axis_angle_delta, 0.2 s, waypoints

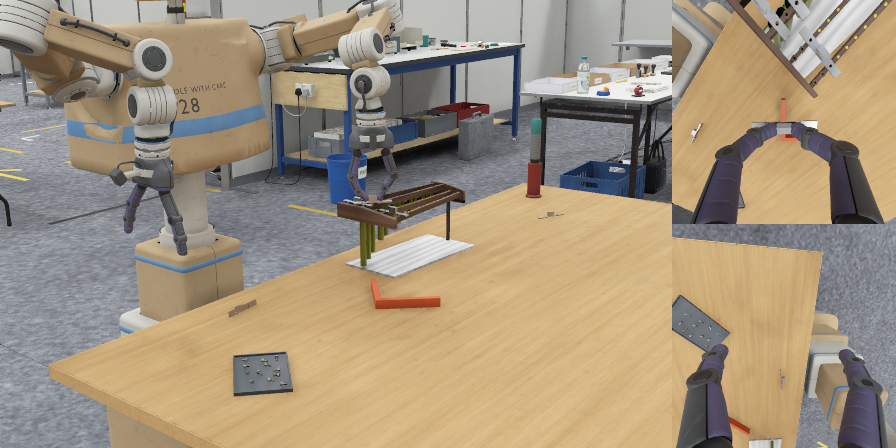R 303 -318 215, -10 0 -100, -100 -1 10, 126, tips 0 -74 146, 0 74 147. L 404 176 205, 0 0 -100, 71 70 0, 13, tips 0 15 145, 0 -14 146. Base. Camera 1501 -1217 640, -63 73 -27, 76 65 -3

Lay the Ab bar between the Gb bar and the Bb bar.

right position: 0.0 0.0 0.0; thumb: 0.0 0.0 0.0; index: 0.0 0.0 0.0
left position: -0.3 0.3 0.1; rotation: 0.03 0.04 -1.00 1.5; gripper: 0.0; thumb: 0.0 -0.9 -0.4; index: 0.0 1.4 -0.6
